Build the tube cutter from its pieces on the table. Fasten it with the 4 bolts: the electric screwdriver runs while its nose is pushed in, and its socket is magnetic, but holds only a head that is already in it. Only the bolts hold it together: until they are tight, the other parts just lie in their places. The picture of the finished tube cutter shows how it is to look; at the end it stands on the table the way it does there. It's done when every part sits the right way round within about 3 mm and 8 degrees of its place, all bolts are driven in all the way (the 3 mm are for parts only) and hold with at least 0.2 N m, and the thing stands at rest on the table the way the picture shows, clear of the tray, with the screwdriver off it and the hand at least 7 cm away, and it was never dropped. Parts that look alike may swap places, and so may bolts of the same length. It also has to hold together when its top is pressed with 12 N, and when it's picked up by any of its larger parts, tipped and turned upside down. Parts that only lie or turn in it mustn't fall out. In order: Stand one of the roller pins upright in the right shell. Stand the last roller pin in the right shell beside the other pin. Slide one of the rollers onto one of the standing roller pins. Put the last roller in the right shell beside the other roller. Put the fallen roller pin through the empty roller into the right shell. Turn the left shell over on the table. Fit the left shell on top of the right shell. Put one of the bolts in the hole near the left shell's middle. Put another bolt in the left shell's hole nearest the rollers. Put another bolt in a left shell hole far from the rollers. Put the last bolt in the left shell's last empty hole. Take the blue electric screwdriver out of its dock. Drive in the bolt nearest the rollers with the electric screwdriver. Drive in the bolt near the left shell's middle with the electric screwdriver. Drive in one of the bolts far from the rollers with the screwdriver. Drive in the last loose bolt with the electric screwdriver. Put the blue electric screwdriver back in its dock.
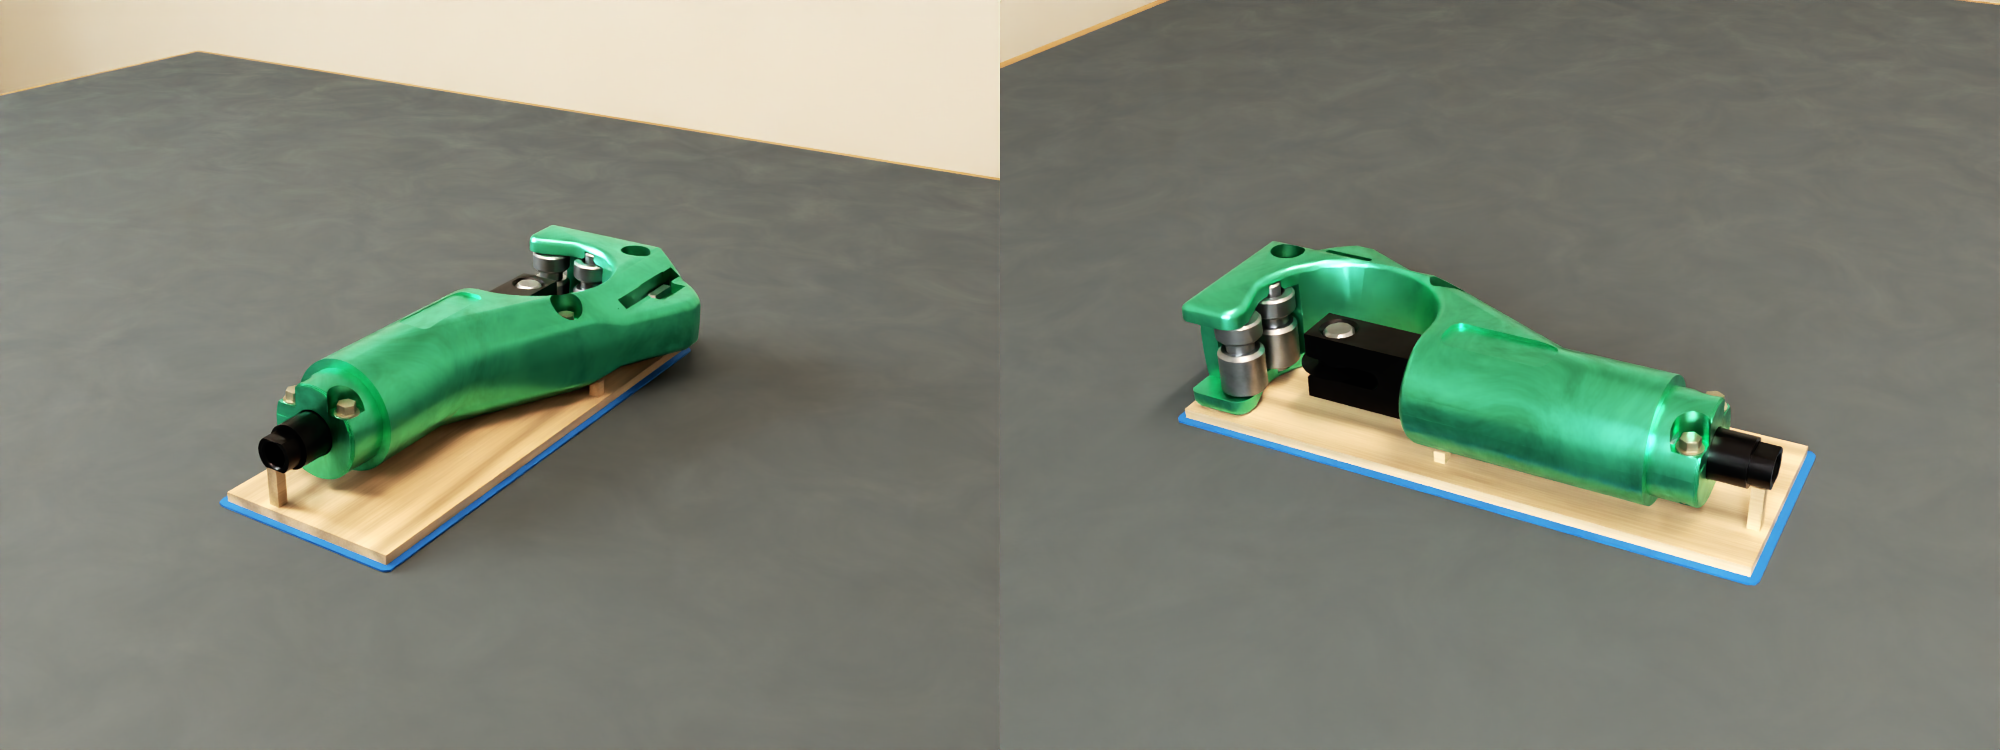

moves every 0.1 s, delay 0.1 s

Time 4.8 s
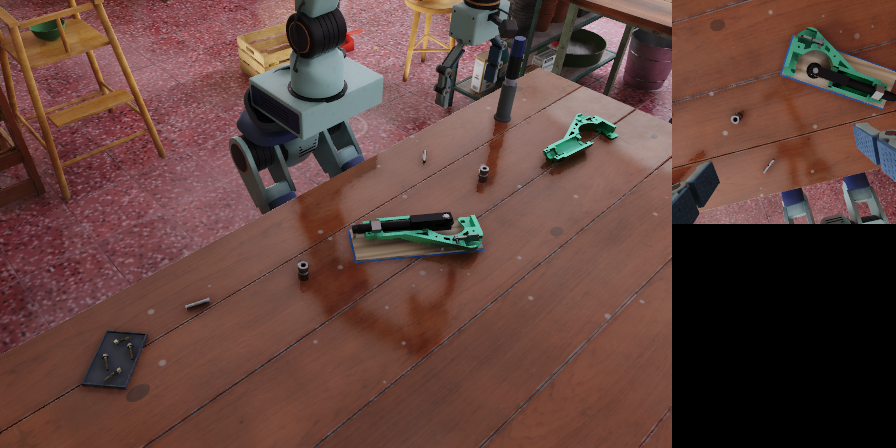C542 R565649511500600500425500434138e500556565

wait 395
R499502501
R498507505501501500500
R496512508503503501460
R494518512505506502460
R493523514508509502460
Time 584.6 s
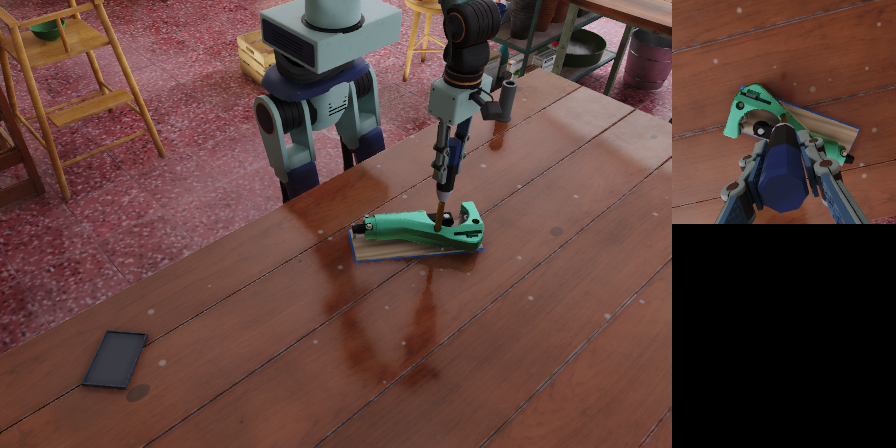C542 R552665471500600500427500432031e519537529

R499505501
hold
hold
hold
hold
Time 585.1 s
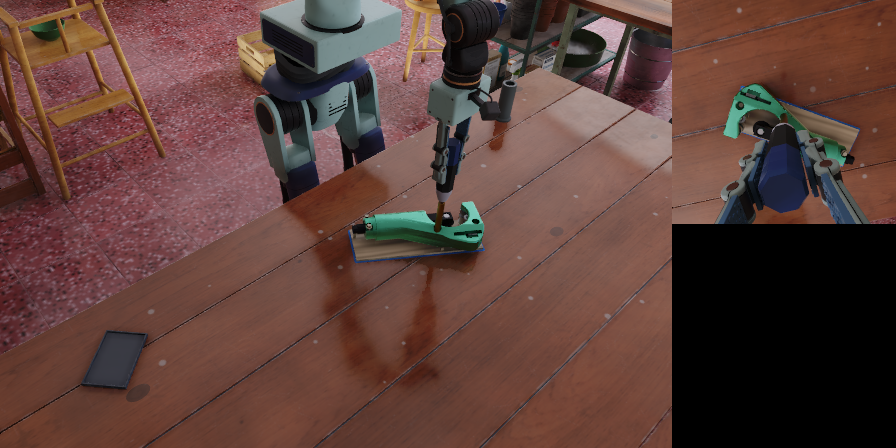C542 R552665471501600500427501432031e519537529

R500505500
hold
hold
hold
hold
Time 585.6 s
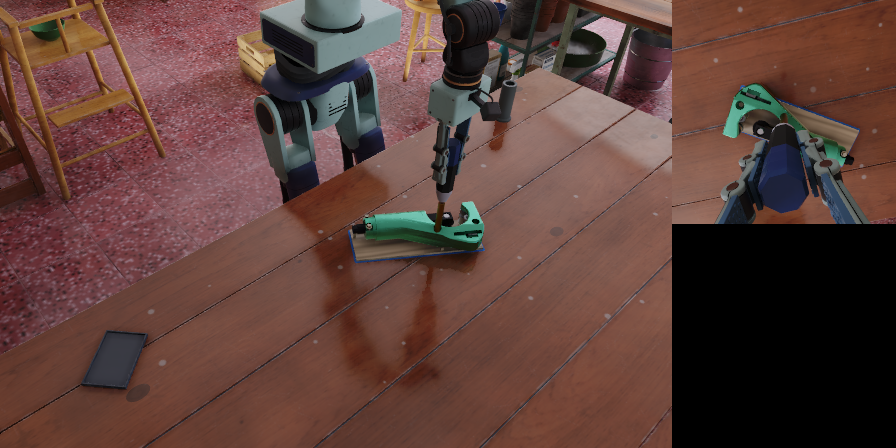C542 R552666471501600500427501432031e519538528

hold
hold
Re512501504
hold
hold
hold
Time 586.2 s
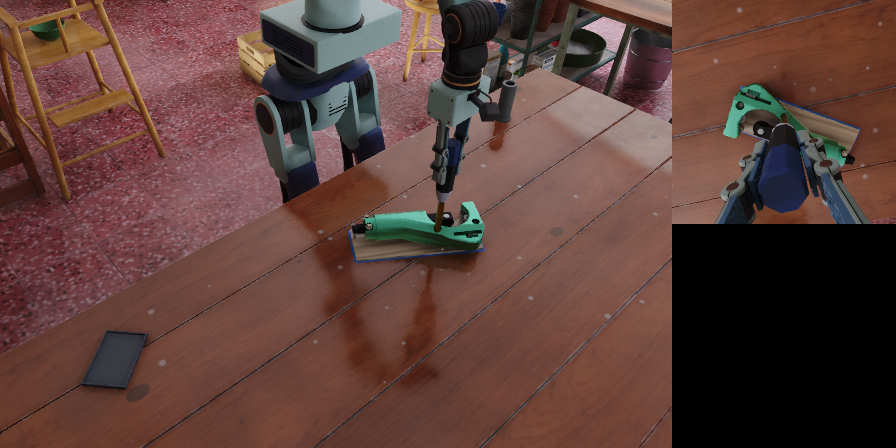C542 R552666471501600500427501432031e522537530

hold
hold
hold
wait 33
R500502501
R500497501
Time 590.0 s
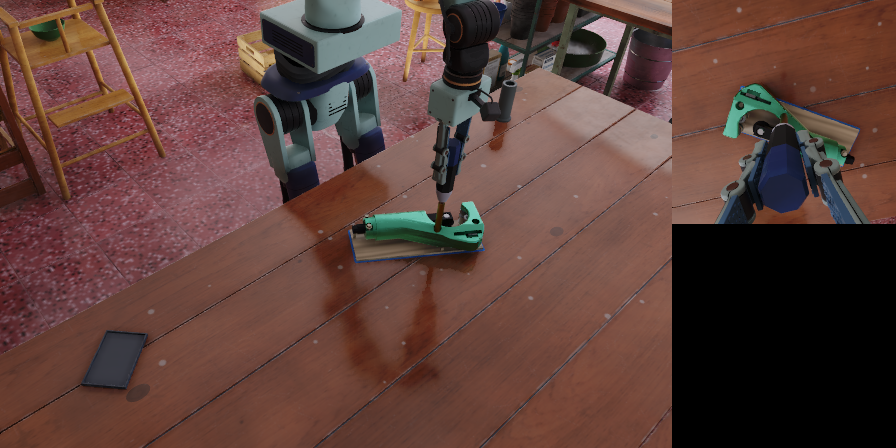C542 R552666471500600500427501432031e522537530

R499488501
R499479500
R491471501
R476470502
R462476502
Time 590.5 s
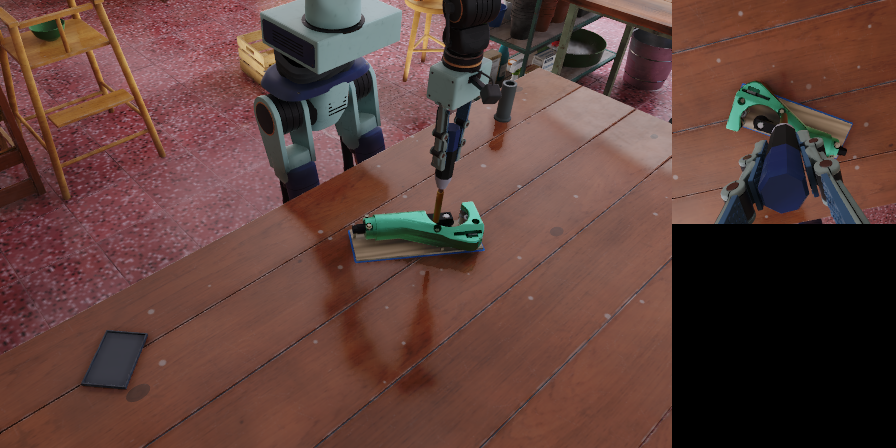C542 R548655472500600500427500432031e518532536

R455485502
R455494502
R458501502
R463506502
R468509503
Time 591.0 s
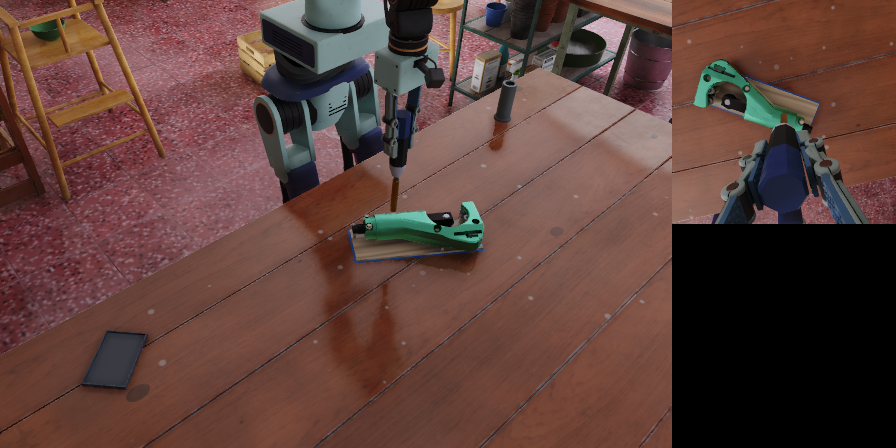C542 R525652473501600500427501432031e508528540

R475512503
R484514501
R491514501
R497510501
R500506501
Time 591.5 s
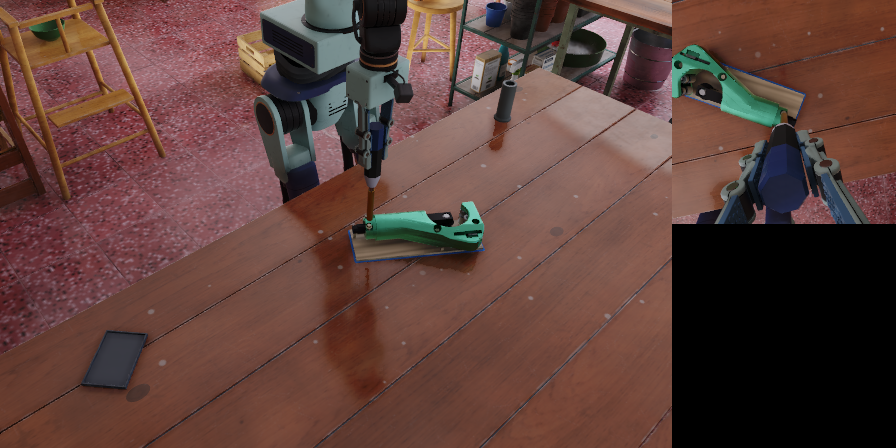C542 R517659474500600501427501432031e505529537

hold
hold
hold
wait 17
R500501500
R500503501
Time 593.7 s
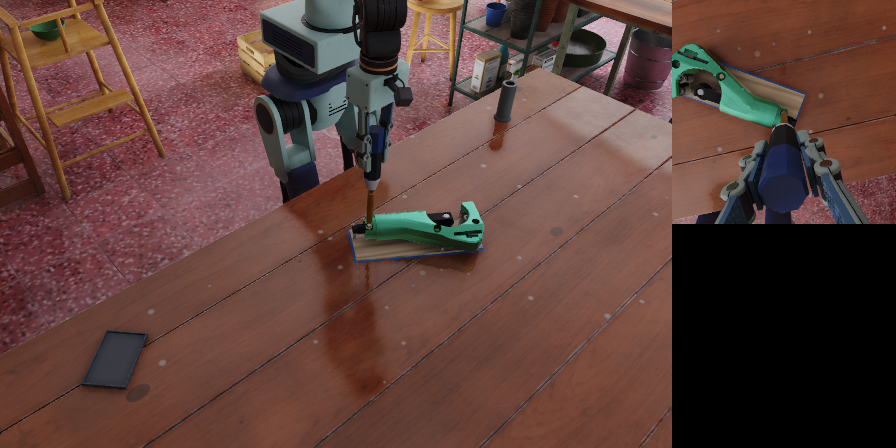C542 R517660474500600501427501432031e506529536

R500504501
R500503501
R500502500
R500501500
R500501500
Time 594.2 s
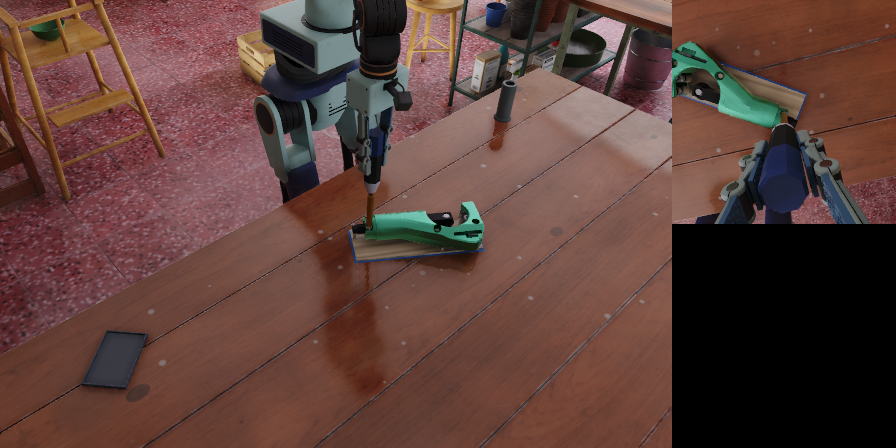C542 R517662474500600501427501432031e506530535

hold
R500501501
hold
R500501500500500500500
hold
hold
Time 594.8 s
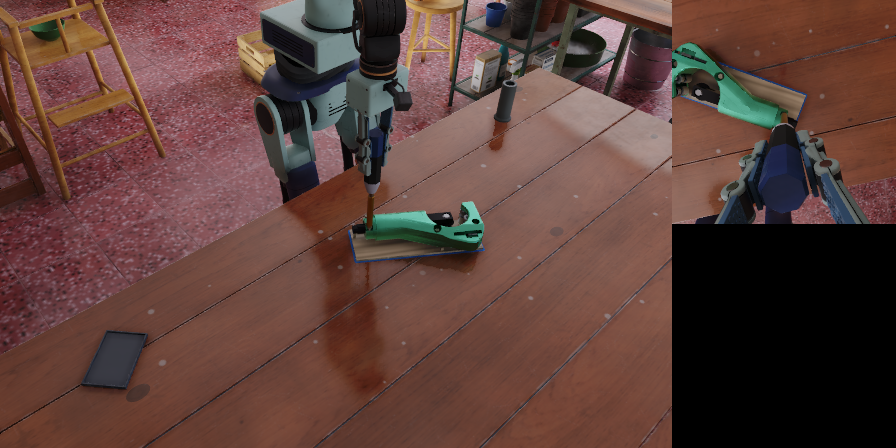C542 R517663474500600500427501432031e506530535

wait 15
R500502500
R500503500
R500503500
R500503500
R500503500
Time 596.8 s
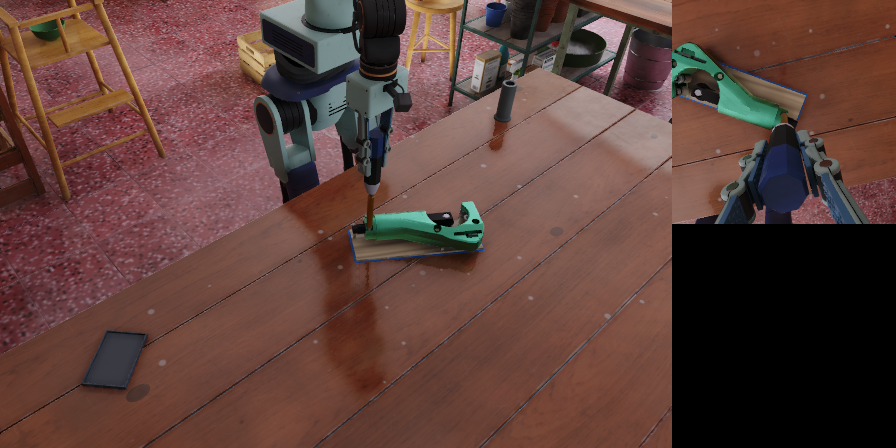C542 R517663474500600500427501432031e506530535

R500503500
R500504501
hold
hold
hold
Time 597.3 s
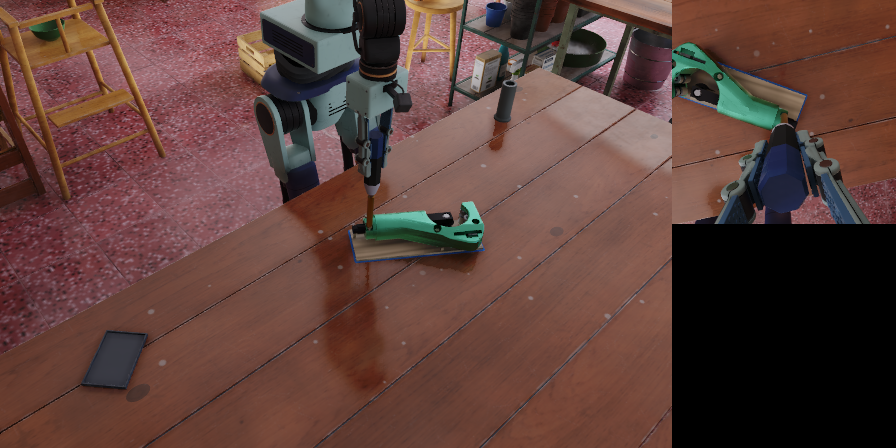C542 R517664474501600500427500432031e506530535

R500504500
hold
hold
hold
hold
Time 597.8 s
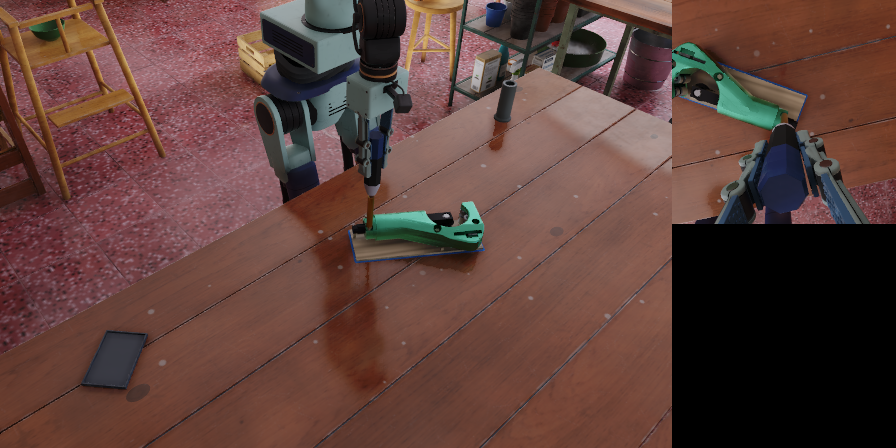C542 R517664474500600500427500432031e506531535

hold
R500501500
R499498500
R499496500
R500495500
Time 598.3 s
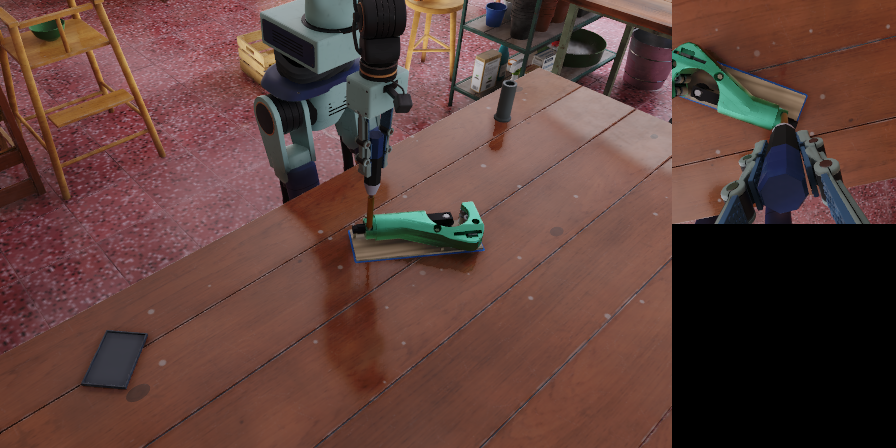C542 R517663474501600500427501432031e506530535

R500493500
R500493499
R500495500
hold
R501498500
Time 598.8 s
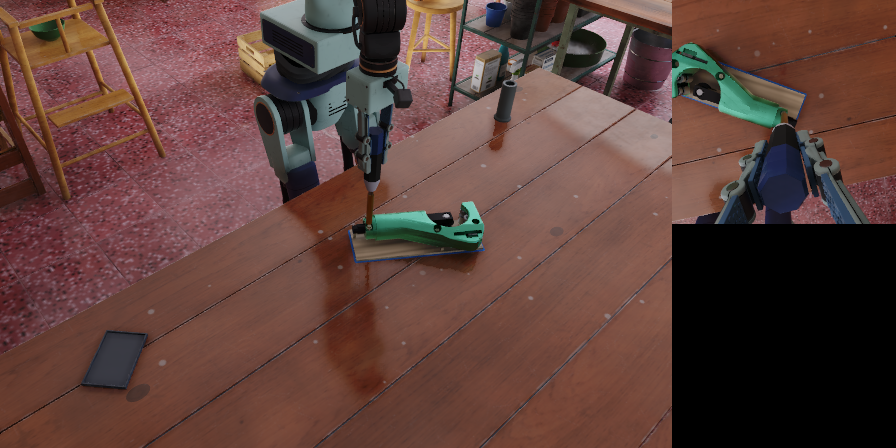C542 R517661474500600501427501432031e506529536

hold
hold
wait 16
R499500501
R499501501
R500502500
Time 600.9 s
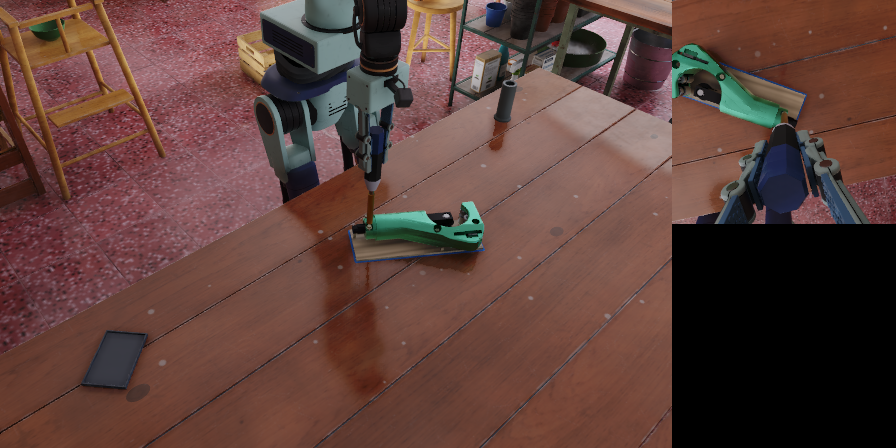C542 R517661474500600501427501432031e506529536

R500502500
R500501500
R500501500
R500501500
R500501500
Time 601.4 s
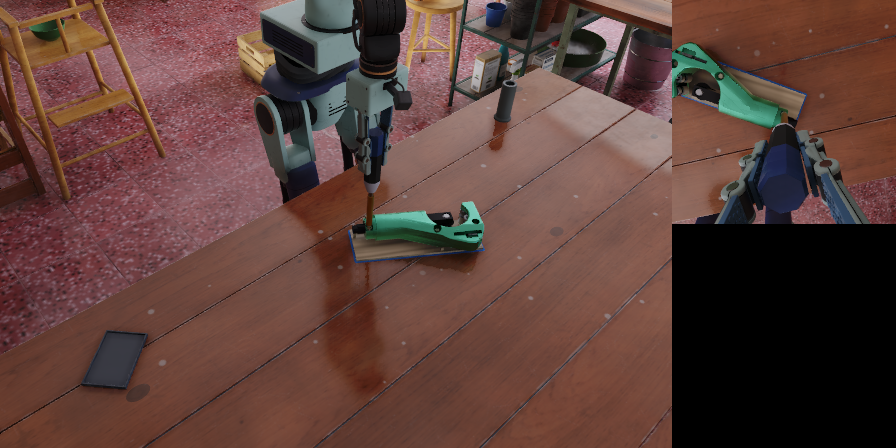C542 R517662474500600500427501432031e506530535

R500501500
hold
hold
hold
hold
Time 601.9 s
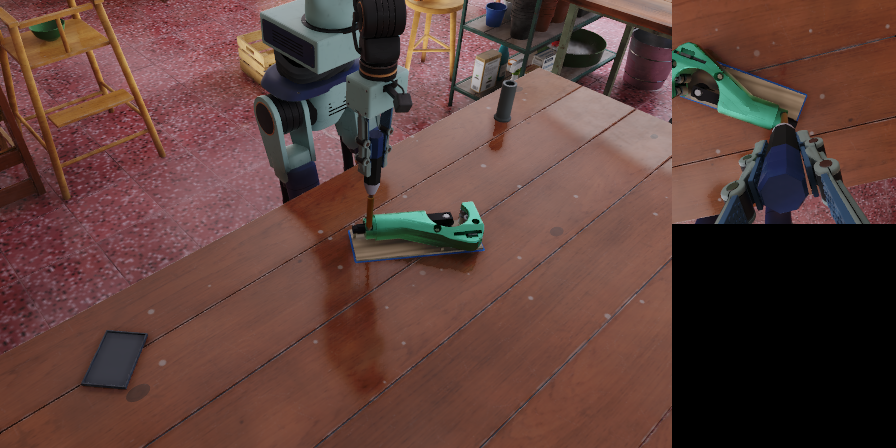C542 R517663474500600500427501432031e506530535

hold
hold
R500500500
R500502500
R500504500
R500505501
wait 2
R500503500
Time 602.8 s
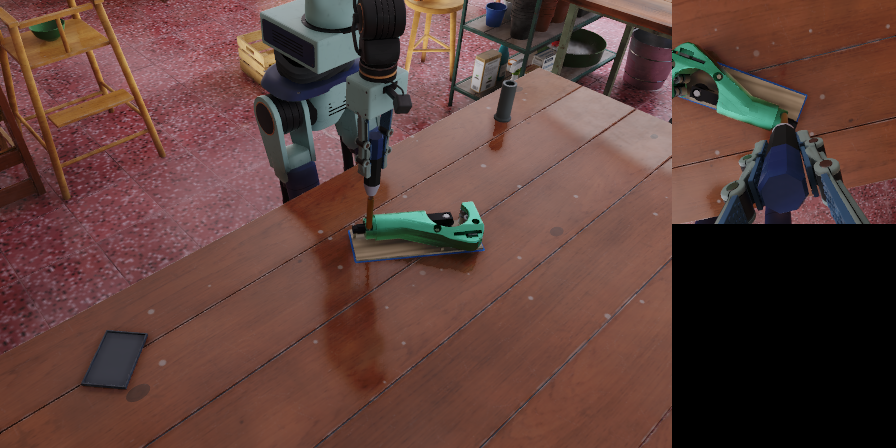C542 R517664474500600500427500432031e506531535

R500502500
R500504500
hold
hold
R500503501
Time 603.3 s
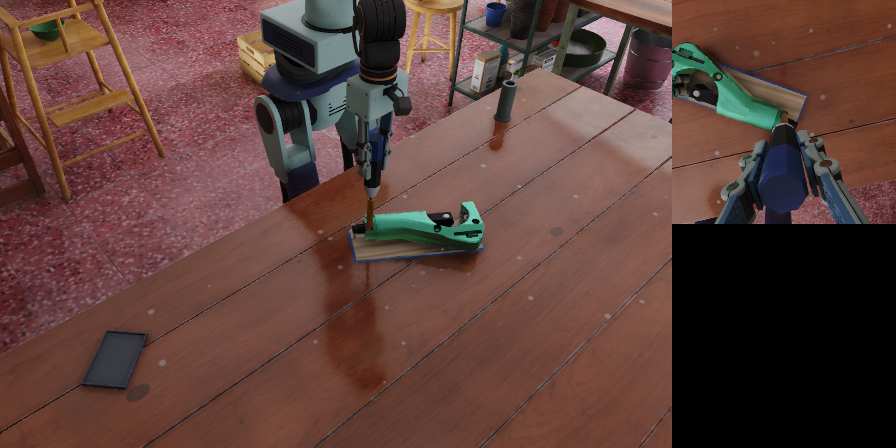C542 R517665474500600500427501432031e506531534

R500504501
hold
R500504500
hold
hold
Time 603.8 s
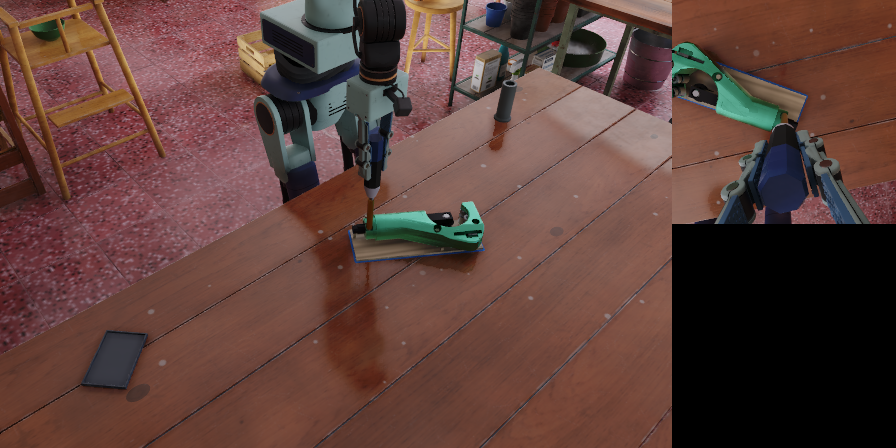C542 R517665474500600500427500432031e506531534

R500504501
hold
hold
R499504500
hold
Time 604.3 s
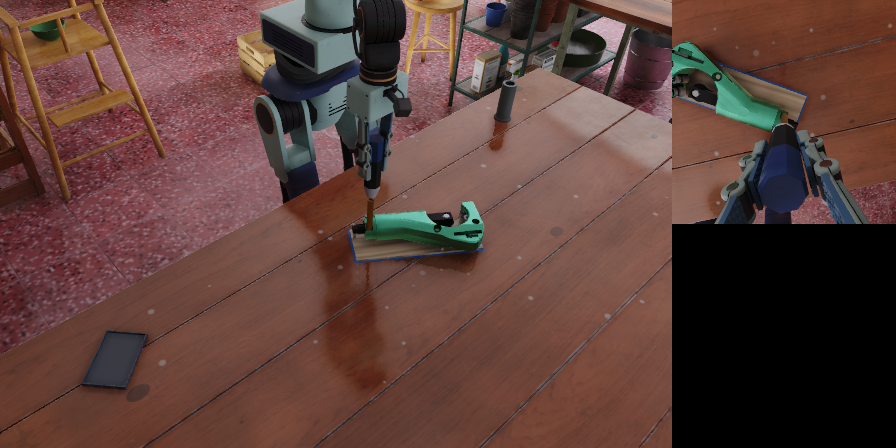C542 R517665474500600500427500432031e506531533

R500504500
R500504501500500500500
R500505501
hold
hold
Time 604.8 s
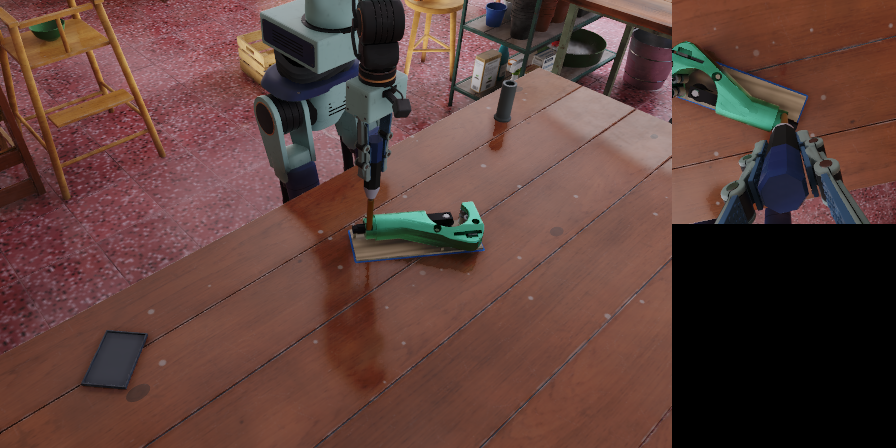C542 R517666474501600500427501432031e506531533

hold
hold
hold
R500505500
hold
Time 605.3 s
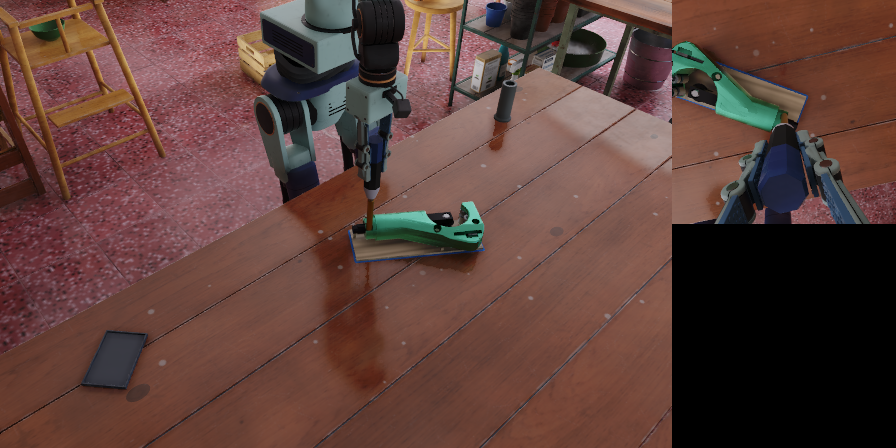C542 R517666474501600500427501432031e506532533

hold
R500504501
hold
R500505501
hold
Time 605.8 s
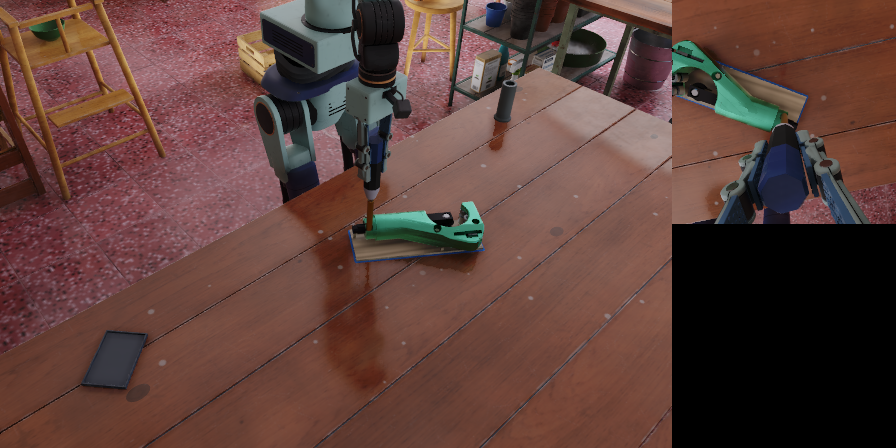C542 R517666474501600500427501431031e506532533

R500504500
hold
hold
R500505501
hold
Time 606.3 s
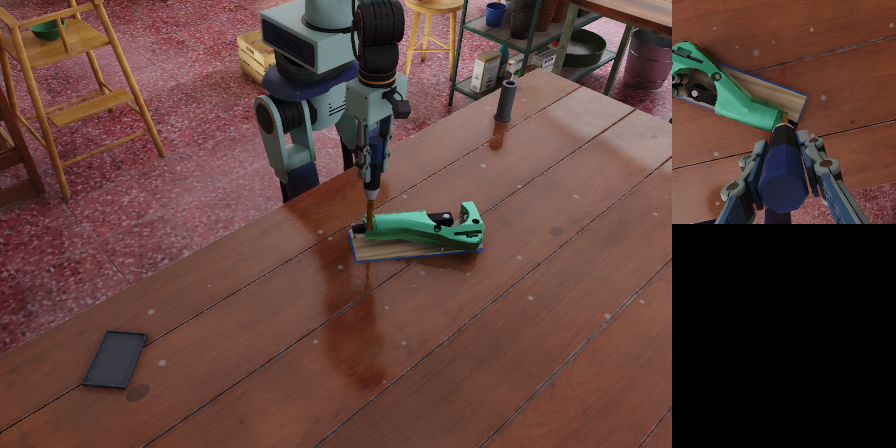C542 R517666474501600500427501432031e506532533

hold
hold
hold
hold
R501504500
hold
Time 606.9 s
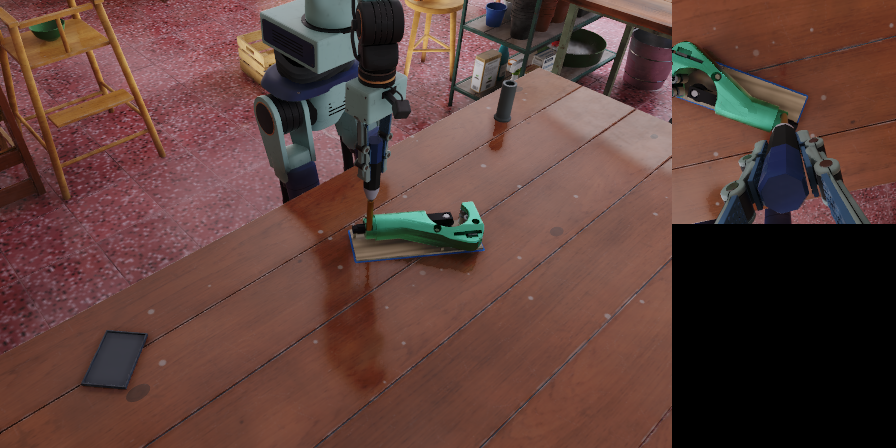C542 R517666474501600500427501432031e506532533

hold
R500504501
hold
hold
hold
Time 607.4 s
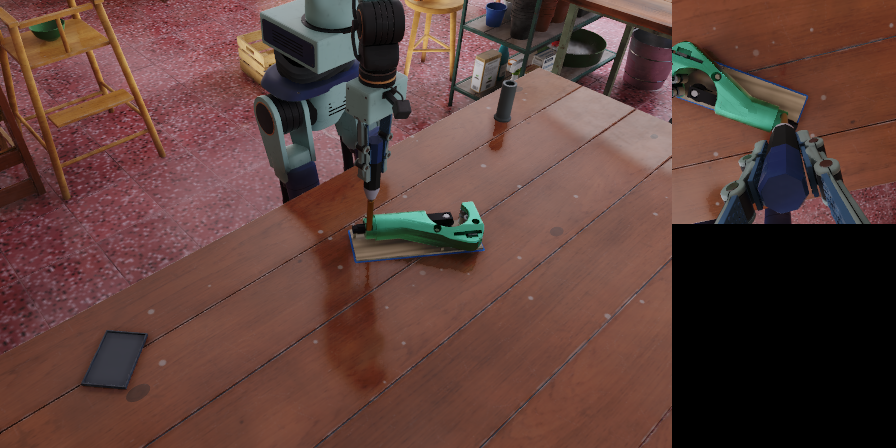C542 R517666474501600500427501432031e506532533

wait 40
R500500501
R500494501
R500486501
R500478502
R499477509
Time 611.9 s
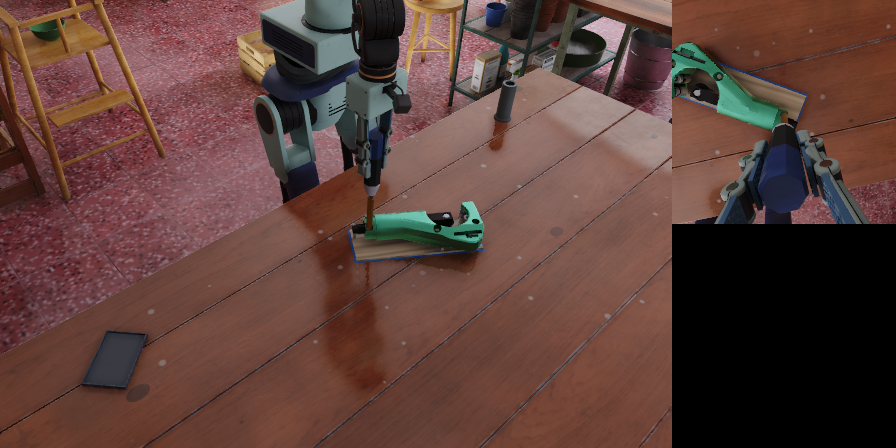C542 R517662474501600500427501432031e506530535

R498487517
R498497519
R498503515
R499506508501500500500
R500506503
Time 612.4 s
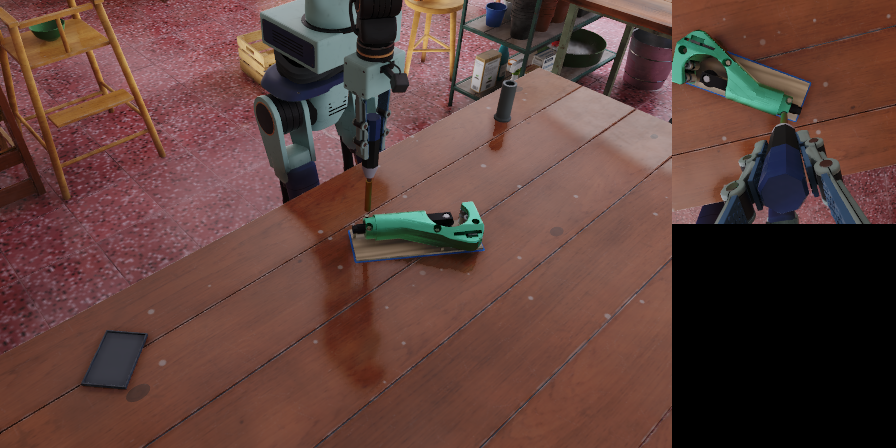C542 R516659482501600500427501432031e505526542

hold
R500500500
R500499500
hold
hold
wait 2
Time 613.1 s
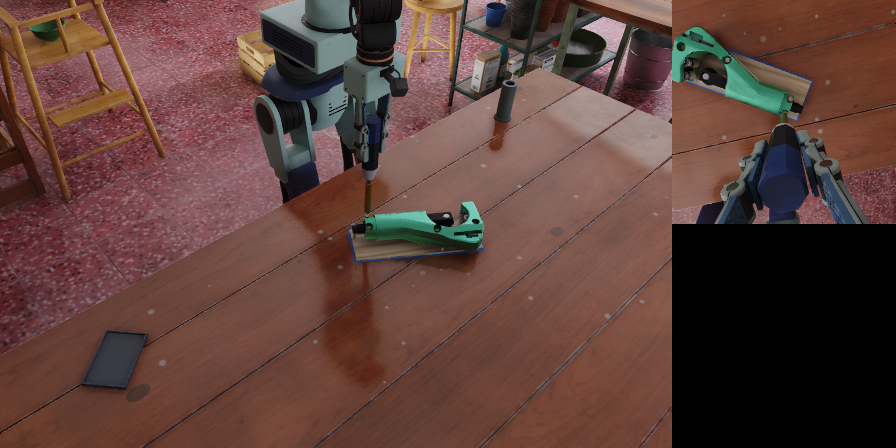C542 R516660482501600501427501432031e505526541

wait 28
R500500499
R499502498499500500500
R499504499
R500504500
R500503500
hold
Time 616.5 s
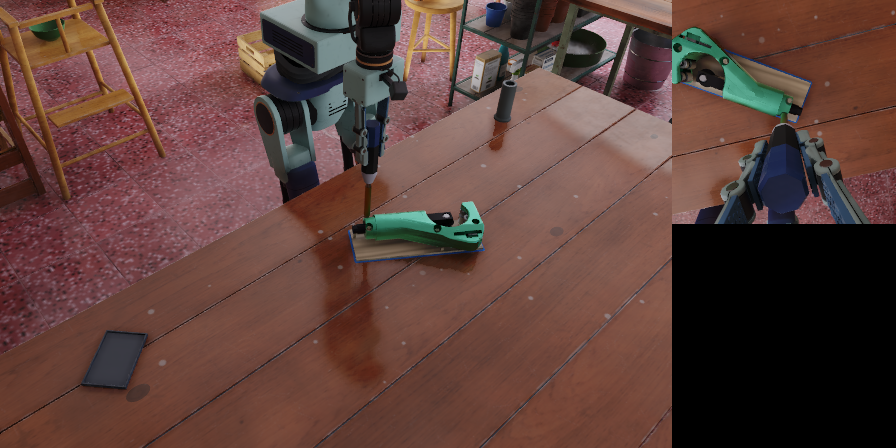C542 R516663481501600500427501432031e505527540

R499501500
R500501501
R500501501
R500502500
hold
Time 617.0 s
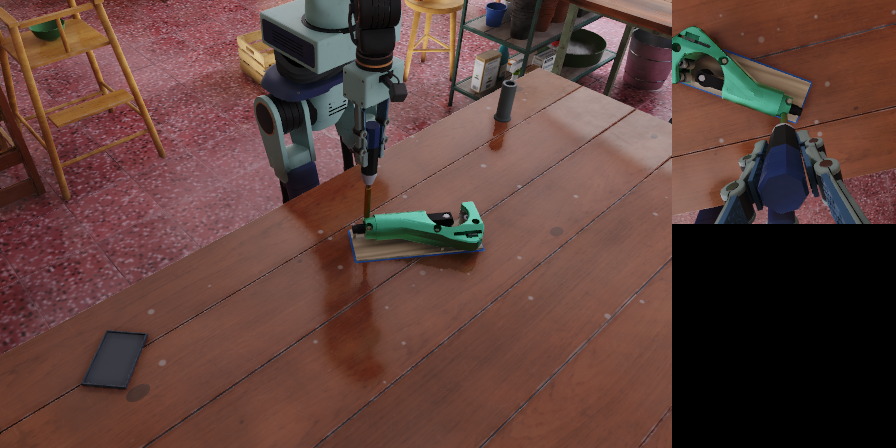C542 R516663482501600500427500432031e505527540

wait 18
R500502500
R500503500
R500504500
hold
hold
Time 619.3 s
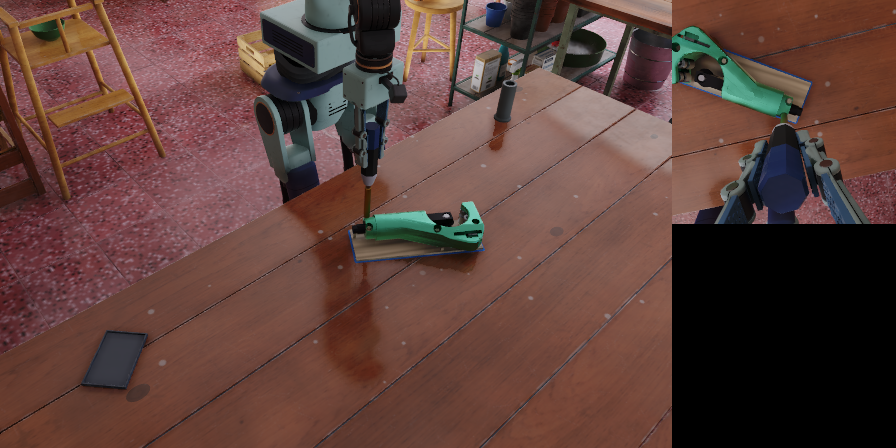C542 R516664481501600500427501432031e505528539

R501504500
hold
hold
hold
R499502500
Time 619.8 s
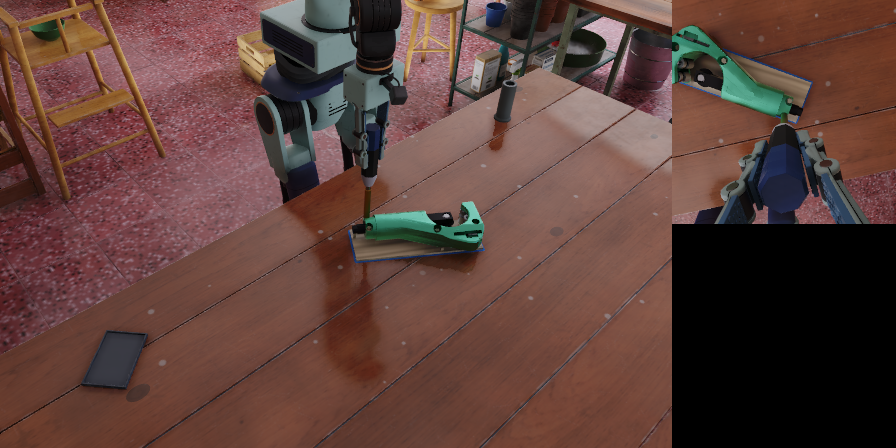C542 R516664481501600500427501432031e505528539

hold
hold
hold
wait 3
R500499501
R500497501
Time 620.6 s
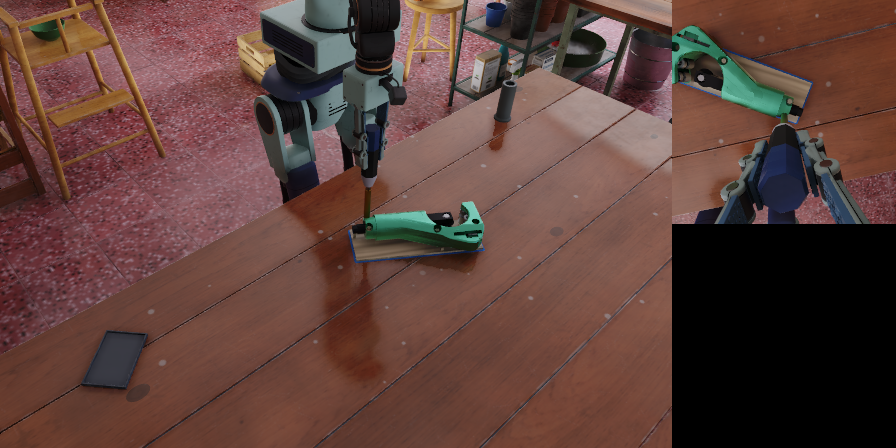C542 R516664481501600500427501432031e505528539

R500496501
R500493500
R500493500
R500494500
R500496500
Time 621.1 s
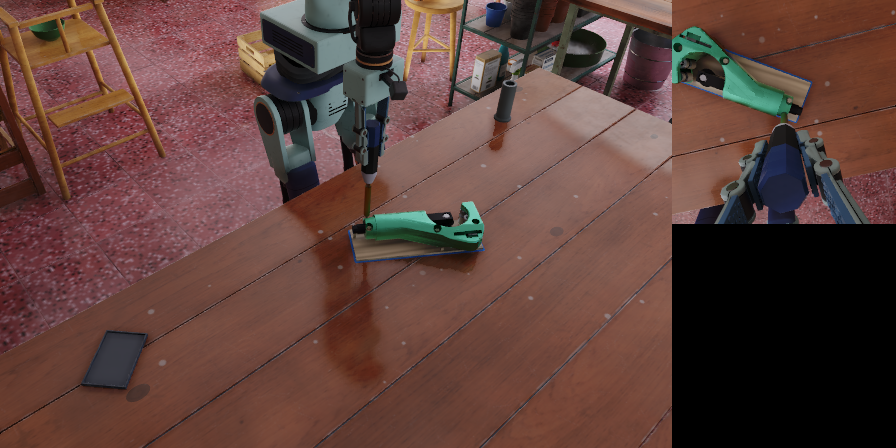C542 R516662482501600500427501432031e505527540

R499497500
hold
hold
R500499500
hold
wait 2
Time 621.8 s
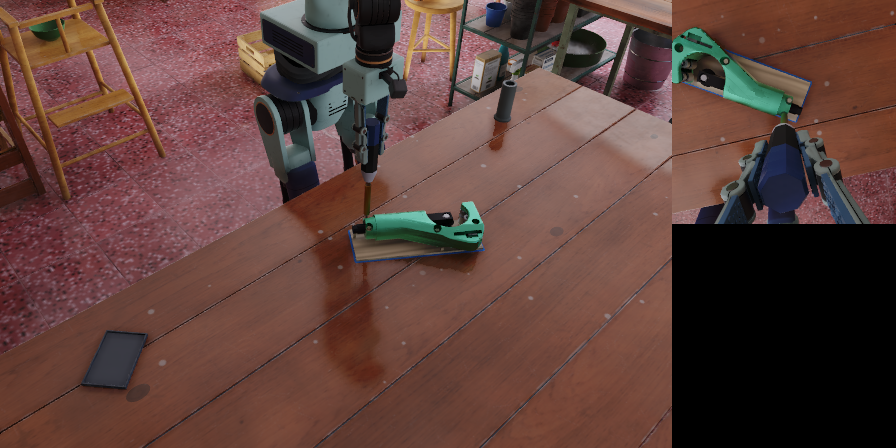C542 R516661482501600500427501432031e505527541

hold
hold
hold
hold
hold
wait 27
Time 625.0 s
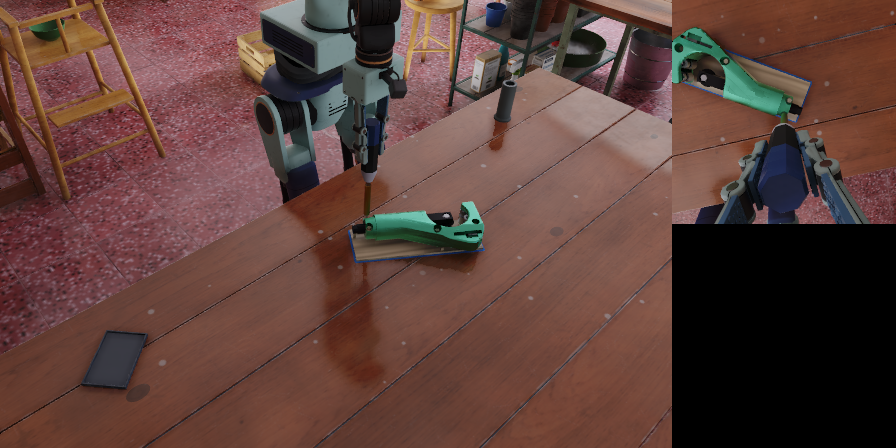C542 R516661482501600500427501432031e505527541

R500500500500500501500
hold
R500501501
R500501501
R500502500
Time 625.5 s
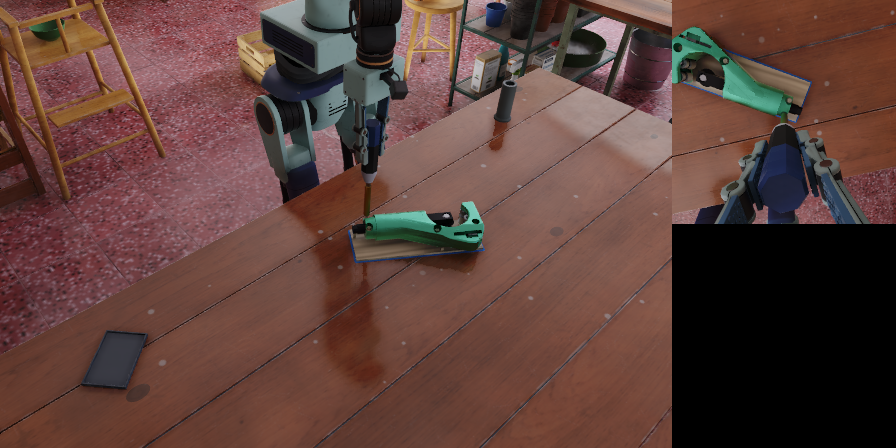C542 R516662482501600500427500432031e505527540

hold
R500501500
hold
R500501500
R500501500
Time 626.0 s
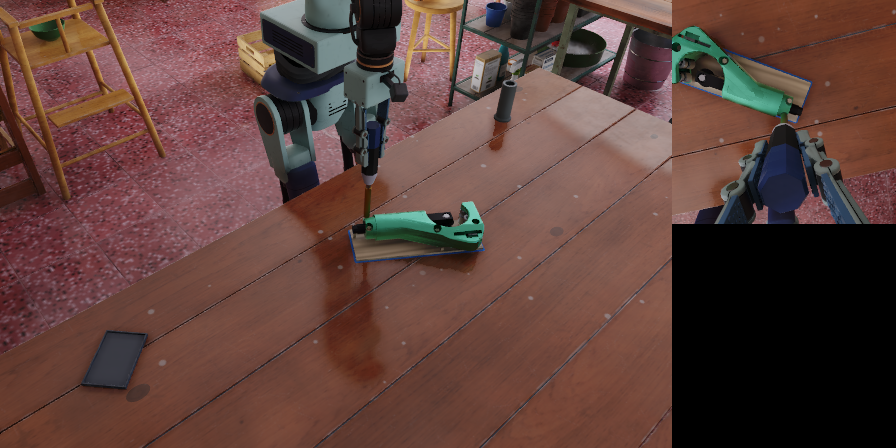C542 R516663482500600500427500432031e505527540

hold
hold
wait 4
R500501501
R500503501
R499504500
